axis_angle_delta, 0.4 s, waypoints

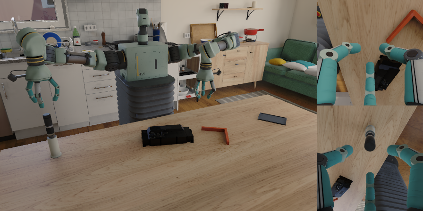R 410 -584 270, 1 -2 -100, -98 17 -2, 69, tips 0 -43 146, 37 22 146, -37 21 146. L 432 187 172, 0 0 -100, 87 49 0, 40, tips 0 28 147, 24 -14 146, -24 -14 147. Base. Camera 1376 -507 625, -83 38 -41, 41 91 -1

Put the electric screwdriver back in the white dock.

done
